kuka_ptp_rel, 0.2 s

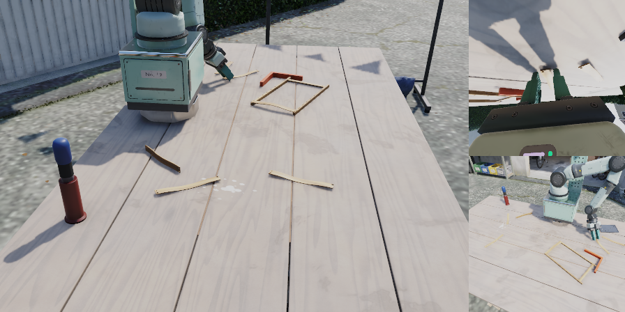R joints -90 64 -9 136 25 -50 25, 149 331 19, 46 41 -79, -66 75 0, 27. Camera 402 -1425 634, -11 87 -48, 99 13 0

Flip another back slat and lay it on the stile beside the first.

GRIP(22.2)
